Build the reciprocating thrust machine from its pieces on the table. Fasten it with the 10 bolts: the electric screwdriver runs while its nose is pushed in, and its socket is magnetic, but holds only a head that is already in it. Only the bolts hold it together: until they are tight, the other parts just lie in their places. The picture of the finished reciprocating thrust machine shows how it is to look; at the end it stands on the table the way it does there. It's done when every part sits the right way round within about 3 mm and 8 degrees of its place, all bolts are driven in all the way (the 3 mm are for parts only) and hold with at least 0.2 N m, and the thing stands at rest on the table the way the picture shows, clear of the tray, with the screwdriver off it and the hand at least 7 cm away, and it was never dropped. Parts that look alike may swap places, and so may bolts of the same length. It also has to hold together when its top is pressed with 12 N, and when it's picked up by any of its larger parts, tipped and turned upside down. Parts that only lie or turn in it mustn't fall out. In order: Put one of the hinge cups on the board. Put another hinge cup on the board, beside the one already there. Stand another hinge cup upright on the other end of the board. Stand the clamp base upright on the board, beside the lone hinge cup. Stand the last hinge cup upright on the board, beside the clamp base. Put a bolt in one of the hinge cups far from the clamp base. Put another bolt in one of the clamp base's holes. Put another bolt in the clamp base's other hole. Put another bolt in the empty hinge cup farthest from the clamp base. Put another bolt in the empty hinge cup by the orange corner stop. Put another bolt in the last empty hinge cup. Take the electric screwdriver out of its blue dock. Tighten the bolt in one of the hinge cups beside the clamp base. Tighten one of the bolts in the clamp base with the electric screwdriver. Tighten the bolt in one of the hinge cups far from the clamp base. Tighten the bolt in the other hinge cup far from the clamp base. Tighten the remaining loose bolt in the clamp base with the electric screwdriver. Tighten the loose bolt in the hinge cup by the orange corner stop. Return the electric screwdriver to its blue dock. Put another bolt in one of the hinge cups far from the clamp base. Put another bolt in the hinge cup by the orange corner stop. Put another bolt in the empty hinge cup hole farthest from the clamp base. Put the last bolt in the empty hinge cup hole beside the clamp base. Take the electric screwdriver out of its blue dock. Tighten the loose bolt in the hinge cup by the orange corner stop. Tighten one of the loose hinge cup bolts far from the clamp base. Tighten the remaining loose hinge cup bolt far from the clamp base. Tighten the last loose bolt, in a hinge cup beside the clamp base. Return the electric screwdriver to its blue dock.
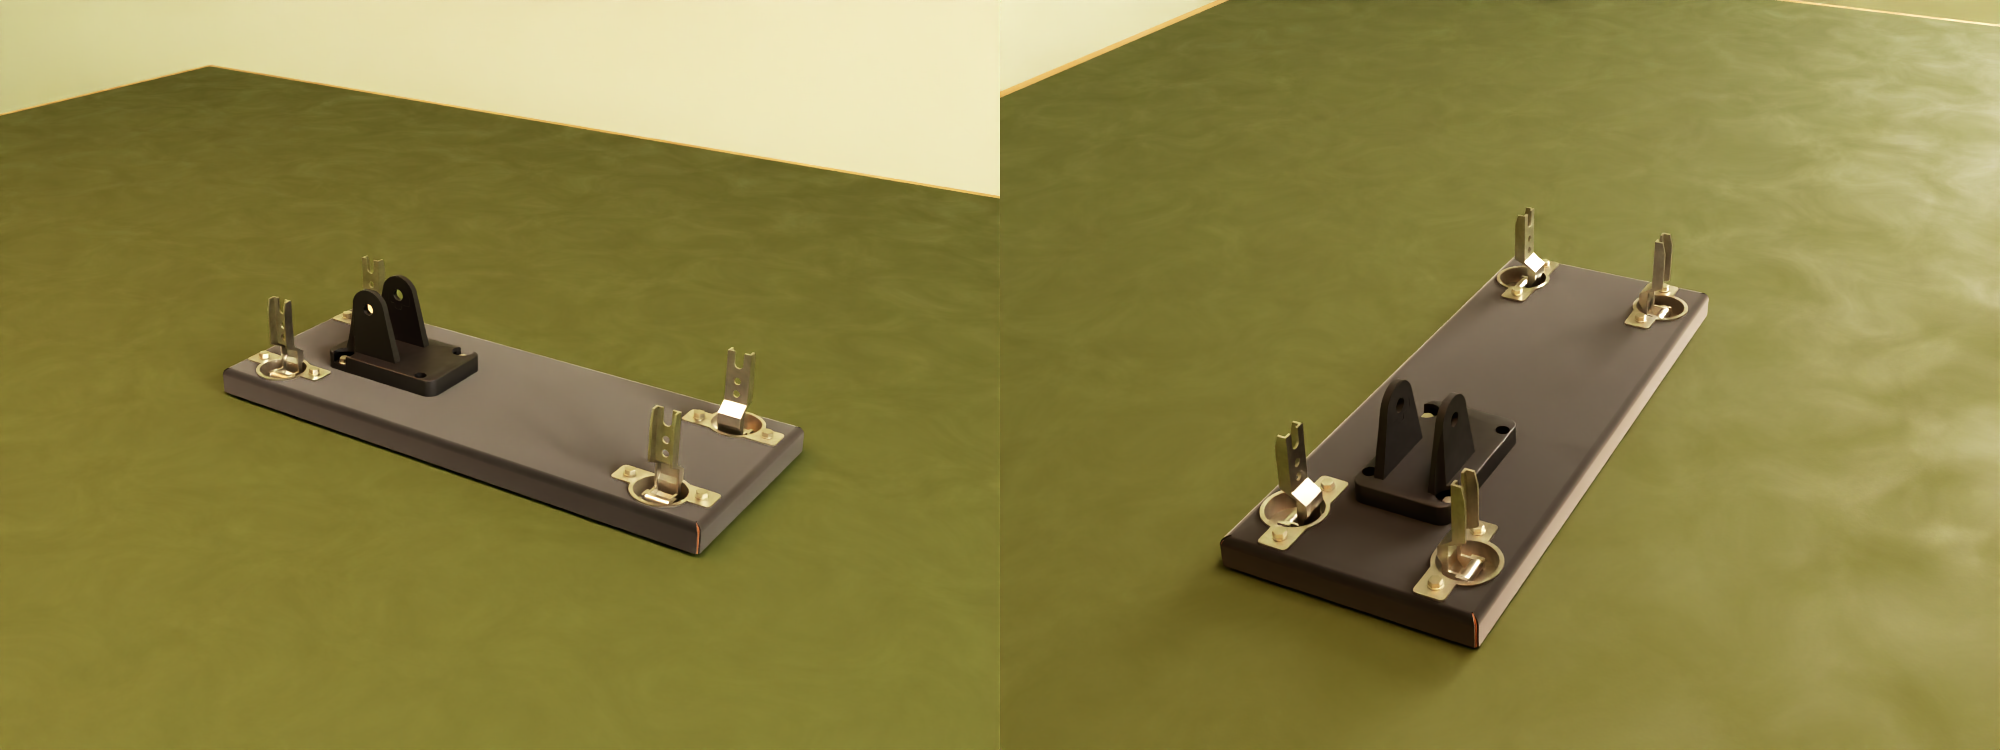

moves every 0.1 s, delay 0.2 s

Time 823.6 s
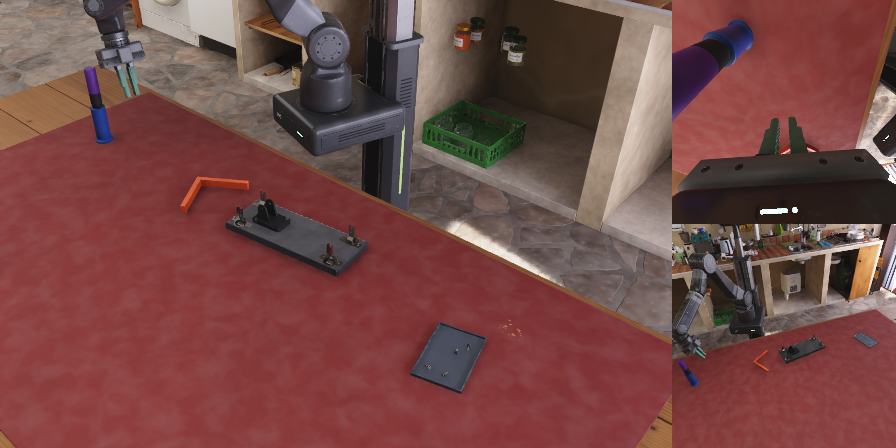C536 R370707678520594472582500557015e432594693

R475468508509512503500
R470467509511514505511
R469473509512514505500
R469482509511514505508
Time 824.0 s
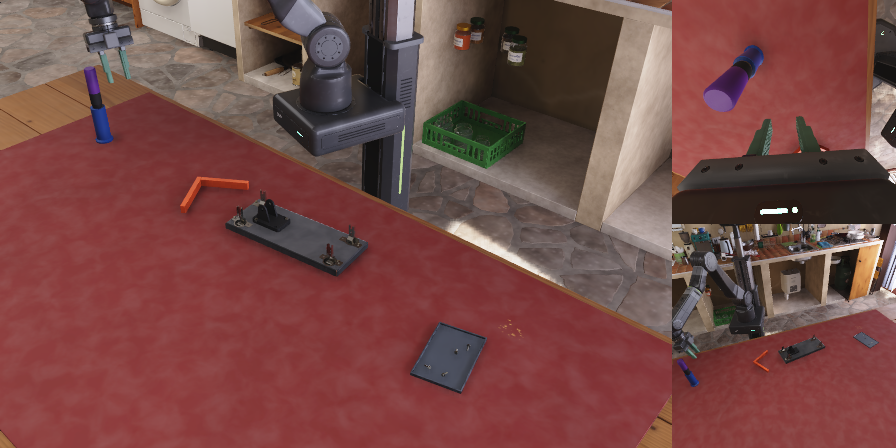C536 R360694682512598482590497543043e435592692

R472492509509513505500
R478497507507510505503
R485499505505507504500
R491500503504505503500
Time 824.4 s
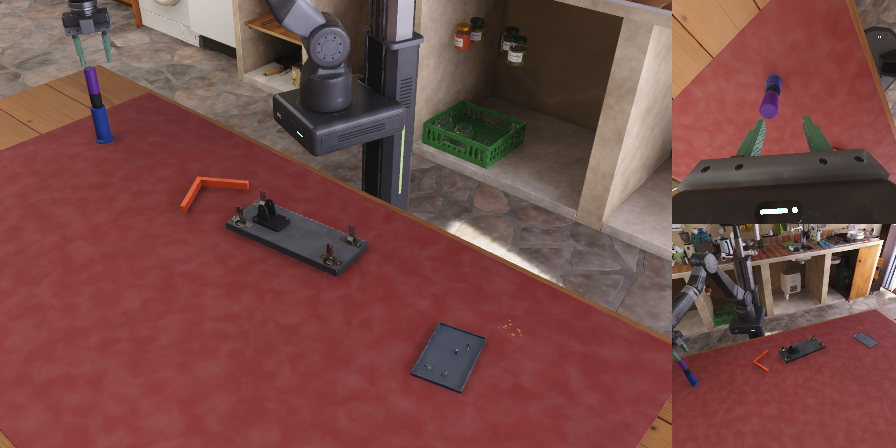C536 R348687685504600494597498526053e432594691

hold
hold
hold
R501499500
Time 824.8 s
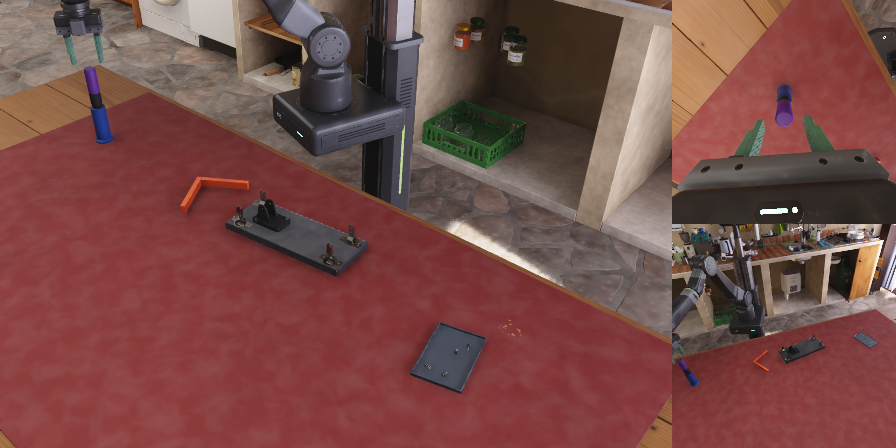C536 R343687687500600500598500518056e430596690

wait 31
R501500500500500500497
R502504500
R502510499500500500490
R502518499
R502526499
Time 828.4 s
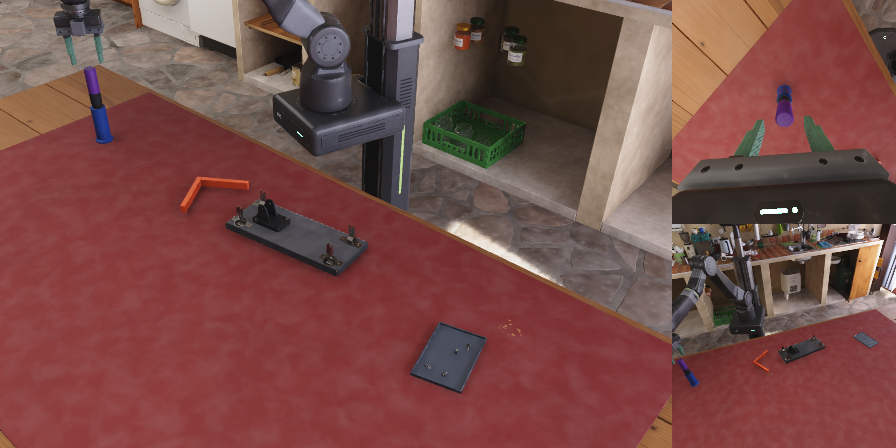C536 R343688687500600500598500518055e430596690

R501531499
R501532499500500500496
R501529499
R501525499
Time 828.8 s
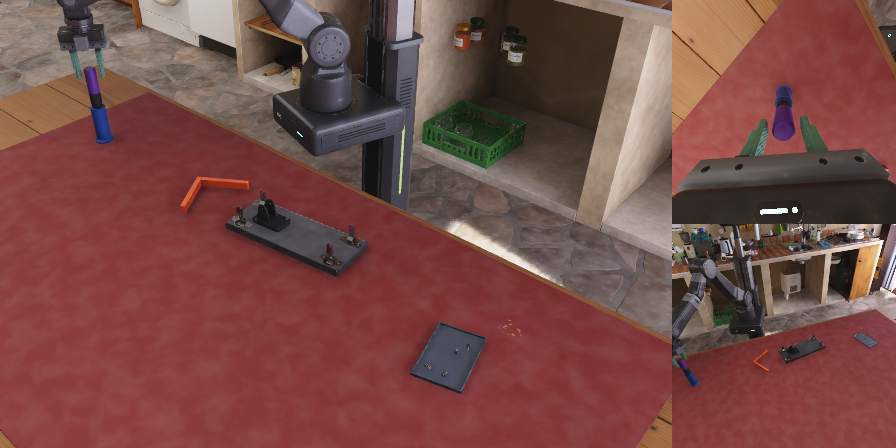C536 R343699687500600500598500518046e426599689

R501518500
R501511500
R502506500
R501503500
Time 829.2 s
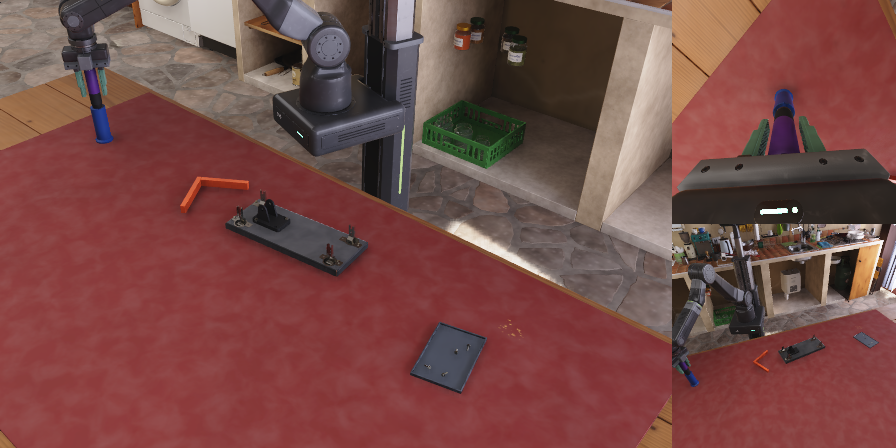C536 R343711686500600500598500518042e422604688

hold
R501501500500500500460
R501501500500500500460
R502501500500500500460
hold
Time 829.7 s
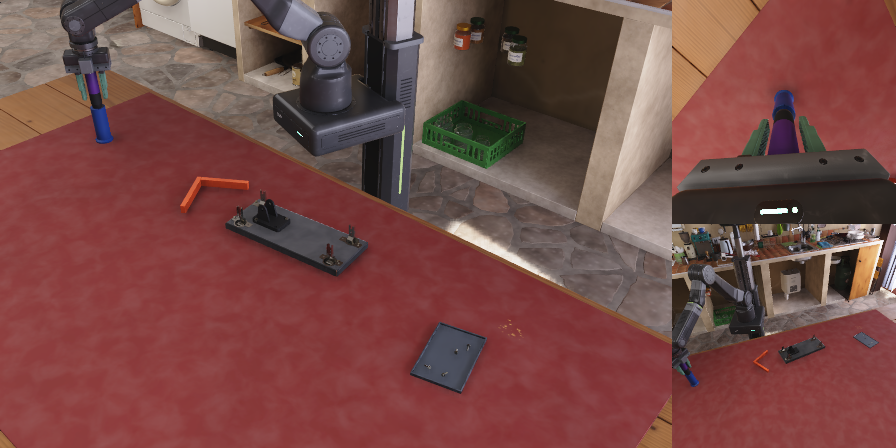C536 R343712686500600500598500518042e421604687

R501501500500500500470
hold
hold
hold
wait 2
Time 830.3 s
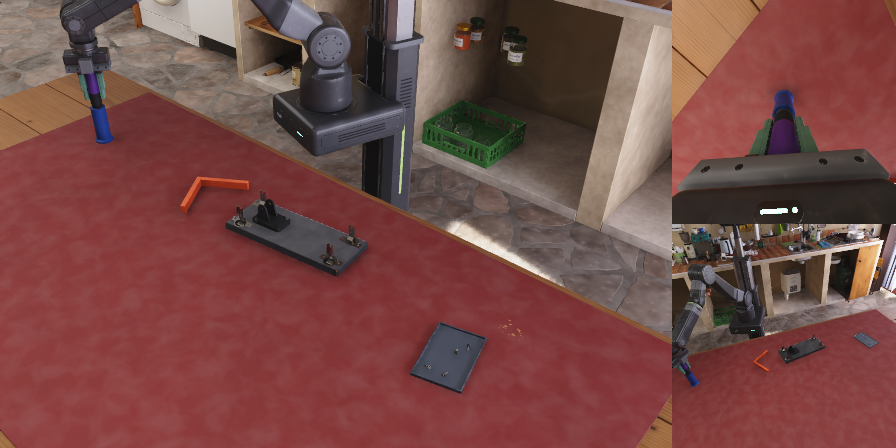C536 R343712686500600500598500518030e421604687

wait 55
R501498500
R501493500
R501483500
R501472501
R501465501
R501462500
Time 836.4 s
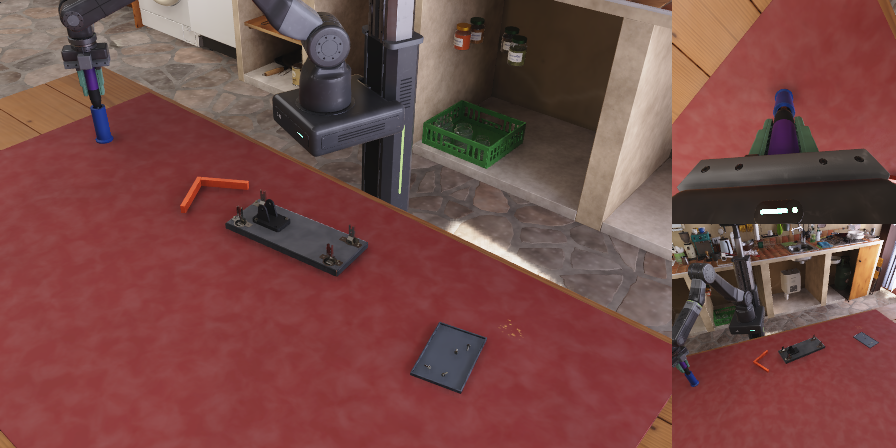C536 R343706687500600500598500518030e424601688

R502462499
R503463498
R509470494500502500500
R517478487500503500500
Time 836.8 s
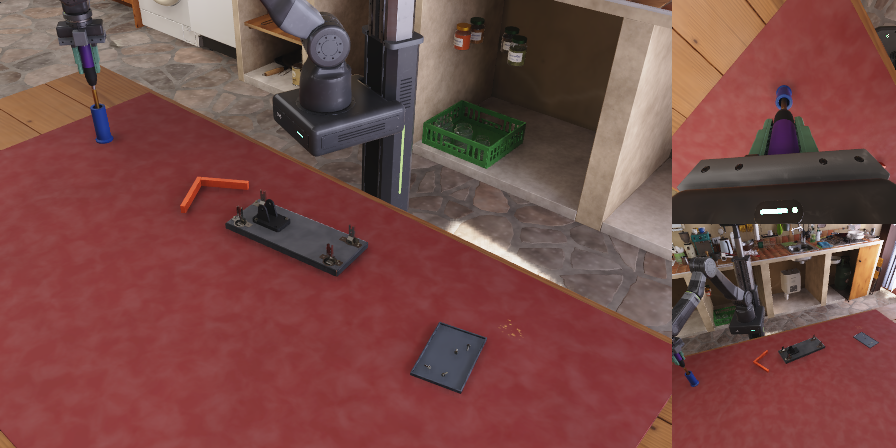C536 R343692686500600500598500518030e428597689

R527488480500505500500
R535495474500507500500
R539500470500507500500
R540502468500508500500
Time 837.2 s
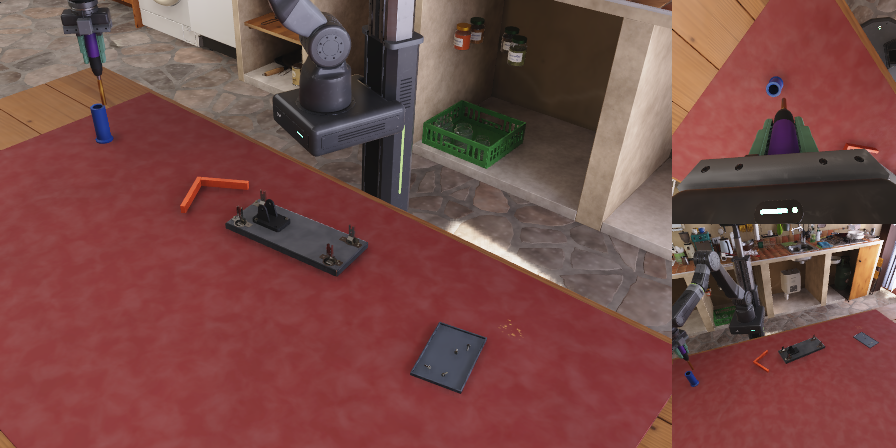C536 R354685678500600500599500510030e439590687

R540503469500508500500
R541503470500508499500
R541503470499508499500
R541503470499508500500
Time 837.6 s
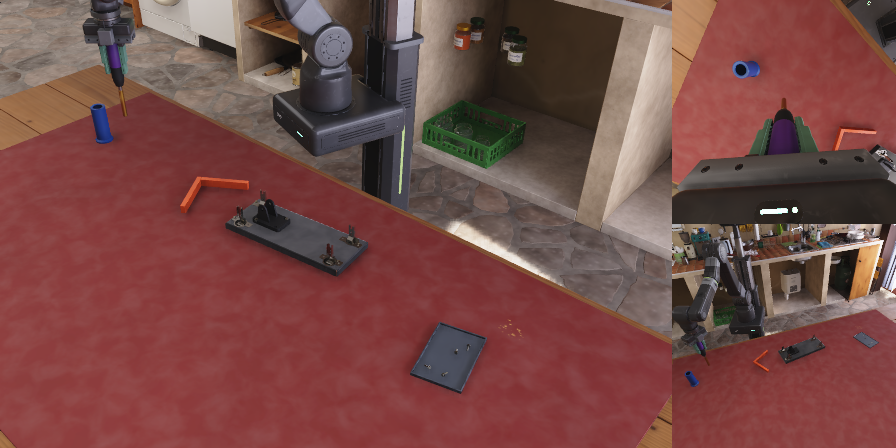C536 R371686664500600500600500498030e451584683

R541503470500508500500
R540502469500508500500
R540503469500508500500
R541503470499508500500
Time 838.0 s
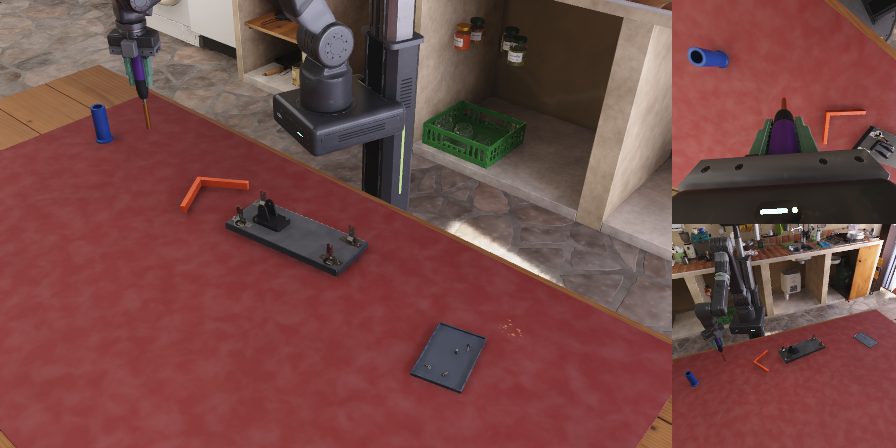C536 R387688652500600500599500487030e459581681

R541503470499507499500
R540502469500507499500
R540502469500508500500
R541502470499508500500
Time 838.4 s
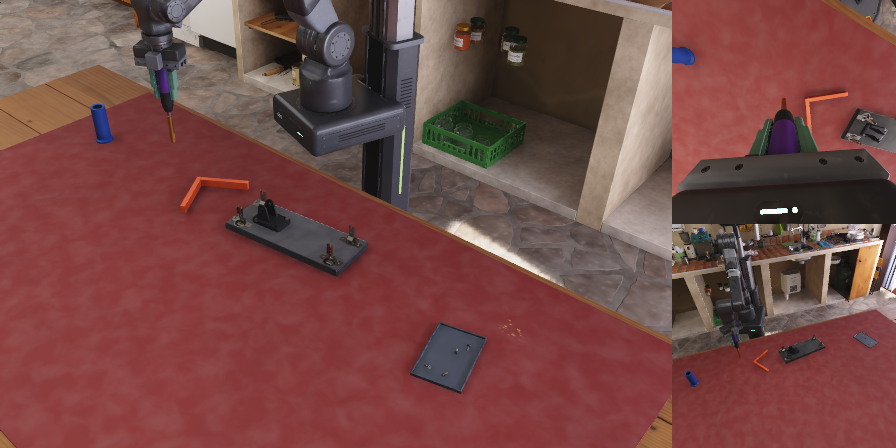C536 R404690638500600500597500475030e468578678

R540501471499508499500
R540502470500508499500
R540503469500508500500
R541504469500508500500
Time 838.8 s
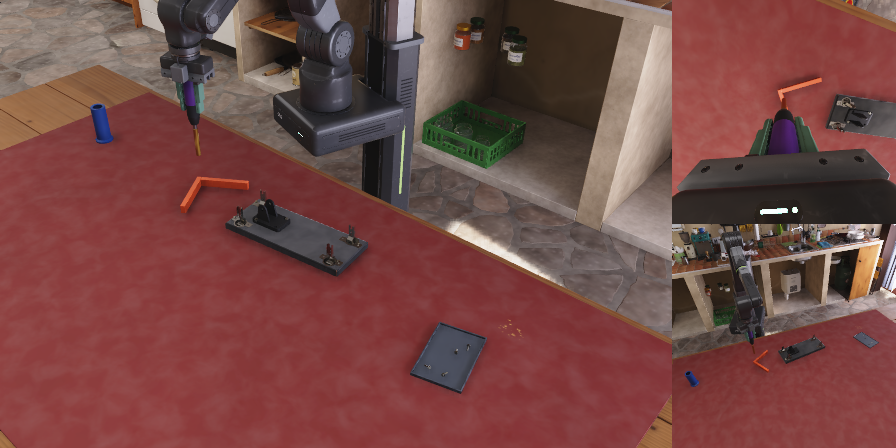C536 R424691622500600500592500462030e477577674

R540504470499508499500
R540503470499508499500
R538503472499507500500
R534505474500506500500
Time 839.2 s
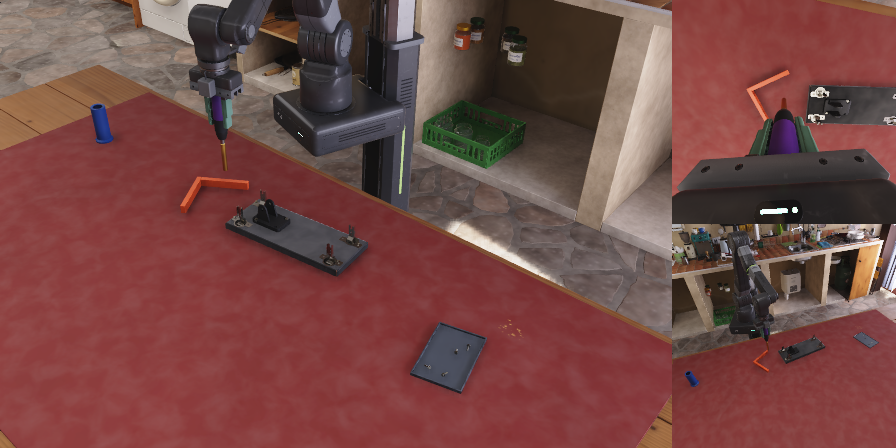C536 R440693610500600500588500452030e482578671

R526509479500505499500
R517513486499504499500
R509513493
R503510498500501500500
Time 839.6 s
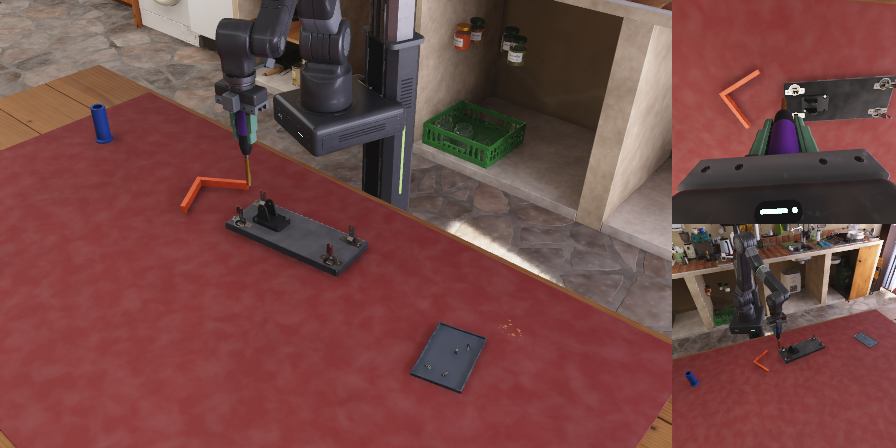C536 R454698599500600500583500444030e486580663

R500505501
hold
R500499501
hold
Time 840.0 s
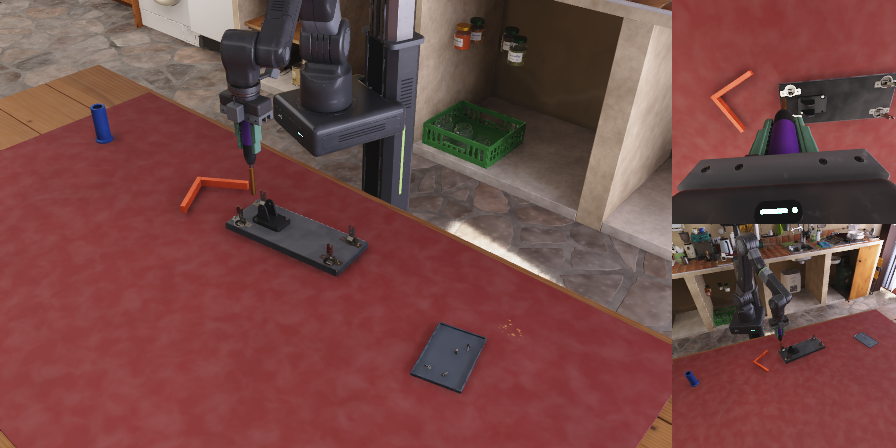C536 R455701598500600500582500443030e486581660

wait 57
R500499502
R498502504498500498500
R496505507496500496500
R494507510495500494500
R493508511494500492500
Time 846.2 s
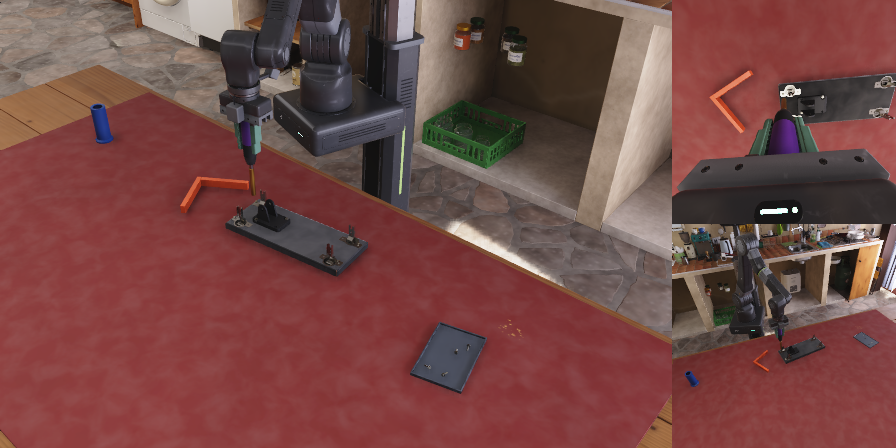C536 R455702598501600499582499443030e486581660

R494508510495500493500
R495506508496500495500
R497504505
R499503503500500499500
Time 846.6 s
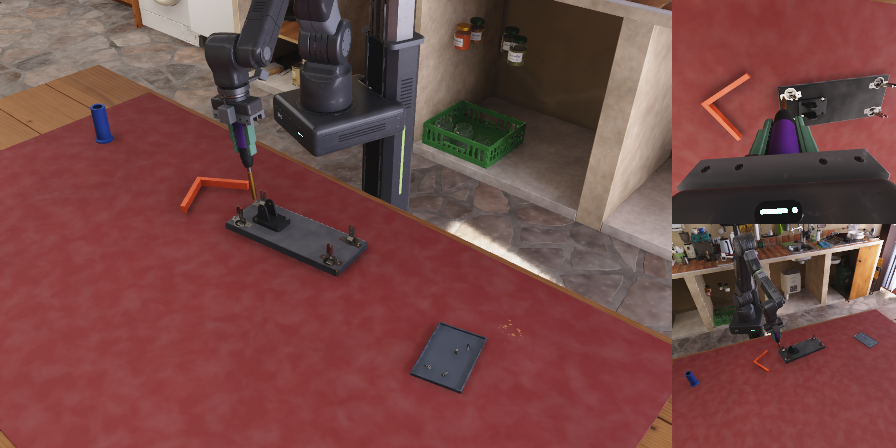C536 R452706602511599491581486443030e481581662

R501502502
R501501501
R502501501
R502501500
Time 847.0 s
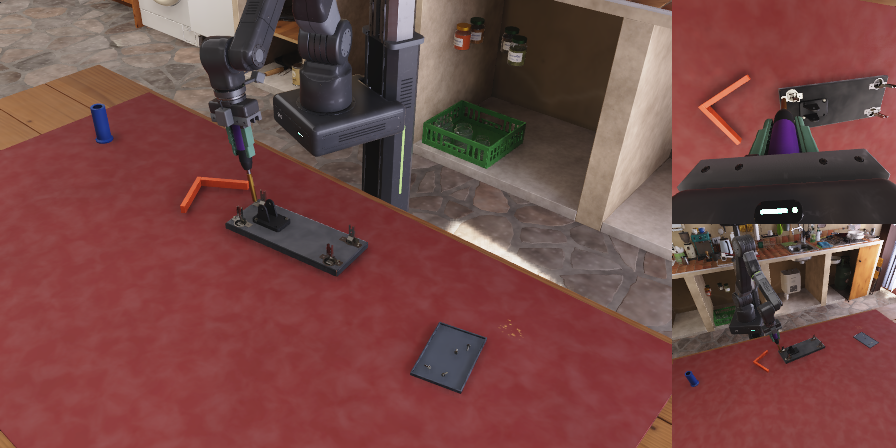C536 R451708603514598490581483444030e480582661

R503501499501500501500
R504500498501500503500
R506499497503500506500
R508499496504500508500
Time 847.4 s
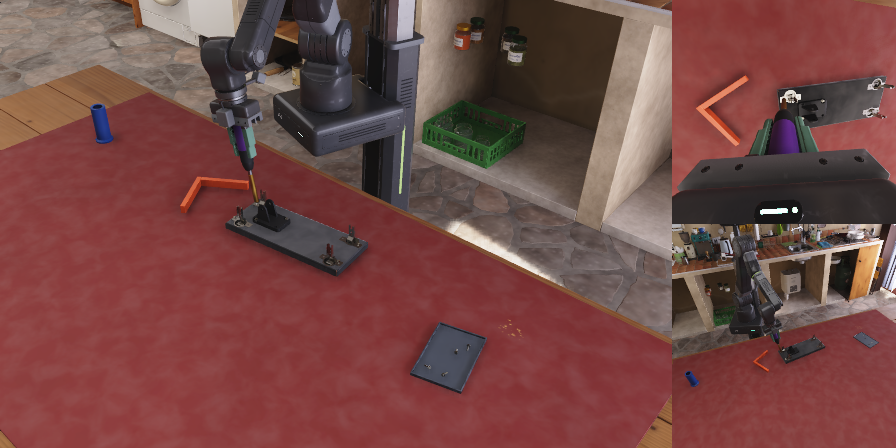C536 R452708603514598490581482444030e480582661

R508499495505500508500
R507500496505500508500
R504501498503500505500
R500501501
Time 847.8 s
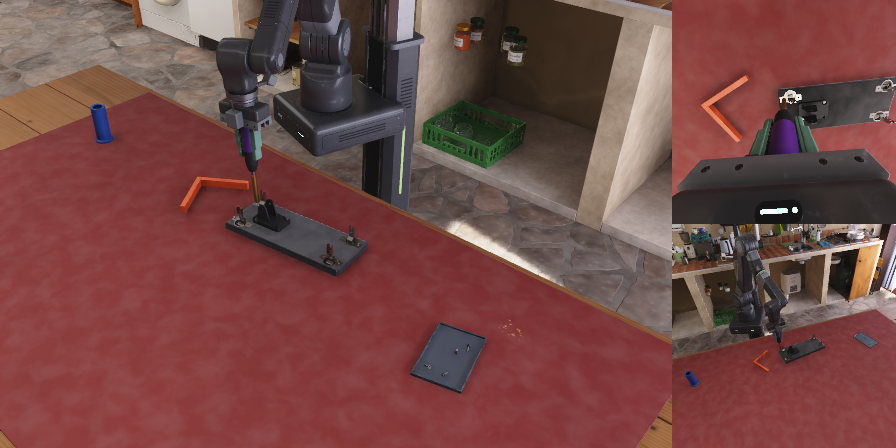C536 R455708601504600496582494443030e484582659

hold
R500501501
R500502501
hold
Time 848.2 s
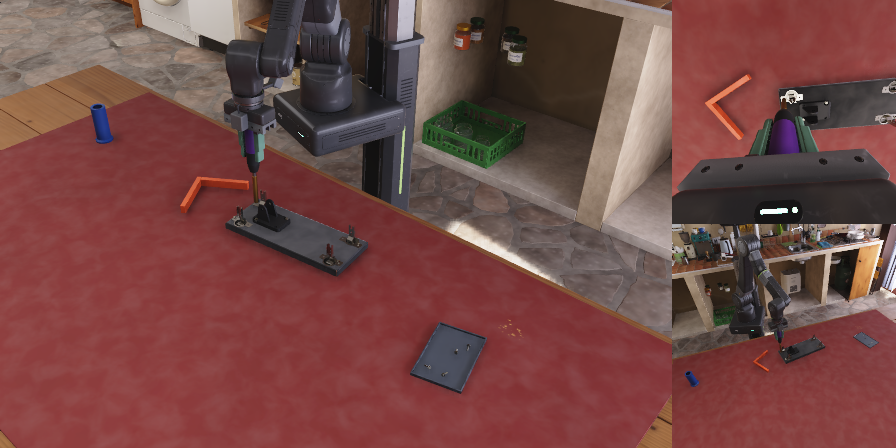C536 R456708600500600499582499443030e486583658

R500502501
R500502501
R500503501
hold
R500503501
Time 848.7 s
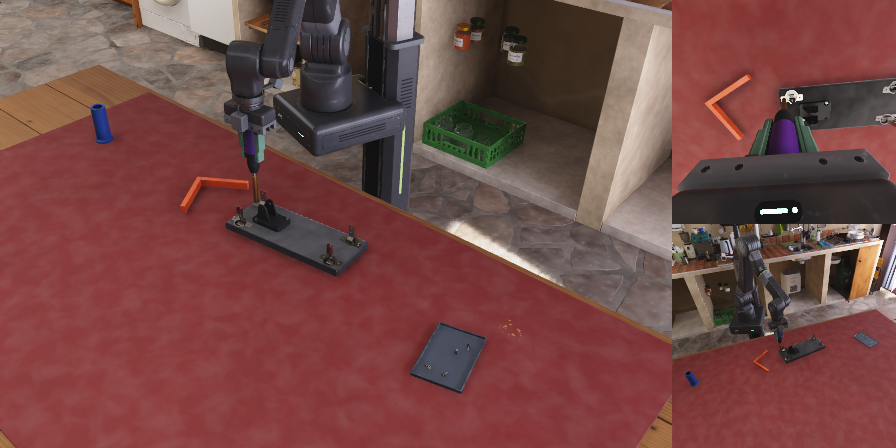C536 R456708600499600499582500443030e486583658

hold
R500503500
R500504500500500500500
hold
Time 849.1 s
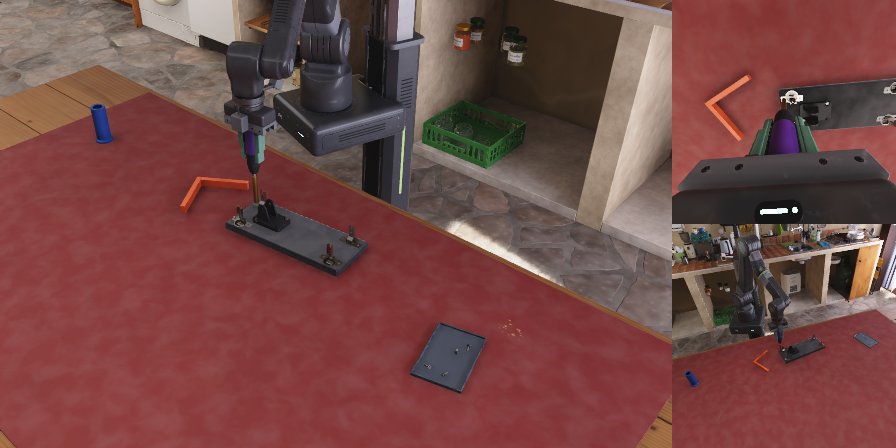C536 R456709600499600499582500443030e486583657

R500503501
R499504501
hold
R500504501
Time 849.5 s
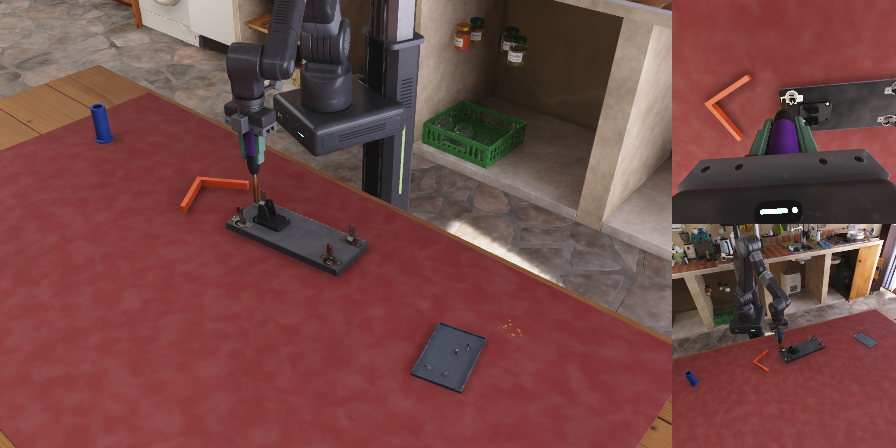C536 R456709600499600500582500443030e486583657

hold
R500505501
hold
hold
